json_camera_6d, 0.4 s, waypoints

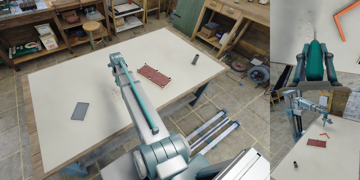R -116 -55 995, 2 62 78, 68 -58 45, 28. Base. Camera 902, 0 -61 -79
{"arm": {"position": [-0.116, -0.055, 0.995], "rotation": [-0.734, -0.526, 0.431, 0.679, -0.583, 0.446], "gripper": 0.028}, "base": [0.000, 0.000, 0.000]}

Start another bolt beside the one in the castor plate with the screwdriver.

{"arm": {"position": [-0.117, -0.057, 0.997], "rotation": [-0.733, -0.514, 0.445, 0.679, -0.579, 0.451], "gripper": 0.000}, "base": [0.000, 0.000, 0.000]}
